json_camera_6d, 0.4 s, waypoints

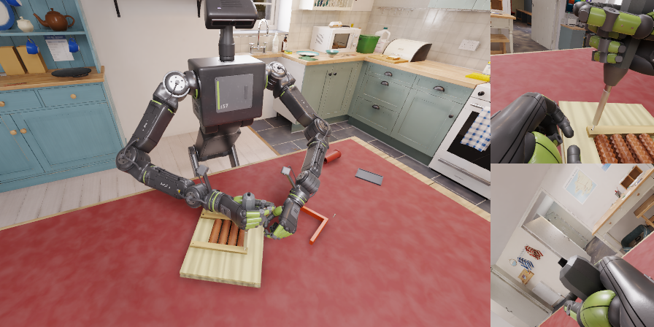R 67 113 630, 98 -12 15, 19 51 -84, 0, tips 15 51 122, 17 60 124, 6 43 78, -10 38 74, -22 36 71. L 59 218 744, -76 57 30, -4 -50 86, 3, tips 17 -34 106, 18 -60 108, 7 -44 74, -10 -40 66, -21 -39 60. Base. Camera 681, 3 -81 -58
{"right": {"position": [0.067, 0.113, 0.630], "rotation": [-0.028, -0.851, -0.524, 0.190, 0.510, -0.839], "gripper": 0.000, "thumb": [0.015, 0.051, 0.122], "index": [0.017, 0.060, 0.124], "middle": [0.006, 0.043, 0.078], "ring": [-0.010, 0.038, 0.074], "little": [-0.022, 0.036, 0.071]}, "left": {"position": [0.059, 0.218, 0.744], "rotation": [-0.645, -0.648, -0.406, -0.041, -0.501, 0.864], "gripper": 0.003, "thumb": [0.017, -0.034, 0.106], "index": [0.018, -0.060, 0.108], "middle": [0.007, -0.044, 0.074], "ring": [-0.010, -0.040, 0.066], "little": [-0.021, -0.039, 0.060]}, "base": [0.000, 0.000, 0.000]}

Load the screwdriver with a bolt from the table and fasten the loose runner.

{"right": {"position": [0.066, 0.115, 0.630], "rotation": [-0.023, -0.853, -0.522, 0.190, 0.509, -0.840], "gripper": 0.000, "thumb": [0.016, 0.064, 0.117], "index": [0.018, 0.049, 0.120], "middle": [0.006, 0.042, 0.073], "ring": [-0.010, 0.040, 0.066], "little": [-0.021, 0.039, 0.060]}, "left": {"position": [0.059, 0.218, 0.744], "rotation": [-0.645, -0.648, -0.406, -0.041, -0.501, 0.865], "gripper": 0.003, "thumb": [0.017, -0.035, 0.106], "index": [0.018, -0.060, 0.108], "middle": [0.006, -0.044, 0.074], "ring": [-0.010, -0.040, 0.066], "little": [-0.021, -0.039, 0.060]}, "base": [0.000, 0.000, 0.000]}
